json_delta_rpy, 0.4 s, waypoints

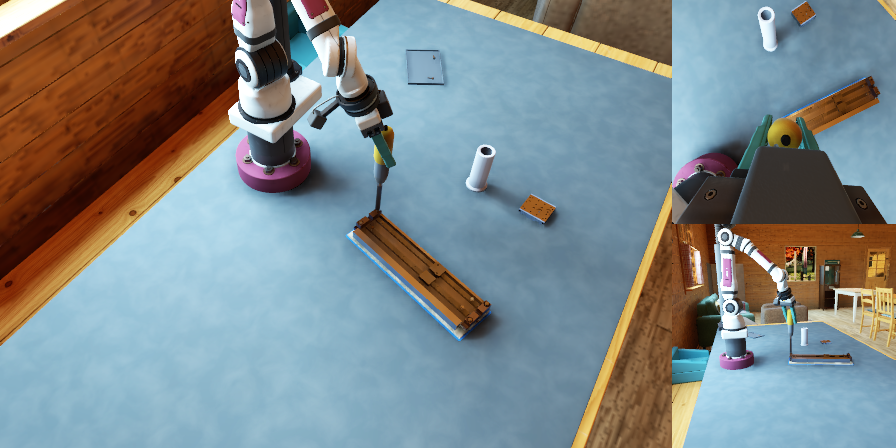R 285 -2 202, 27 26 -92, 68 -73 -1, 34. Camera 606 -670 946, -33 51 -80, 84 55 0

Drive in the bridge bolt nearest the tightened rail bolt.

{"arm": {"position": {"x": -0.1, "y": 0.0, "z": -3.7}, "grip": 0.31}}
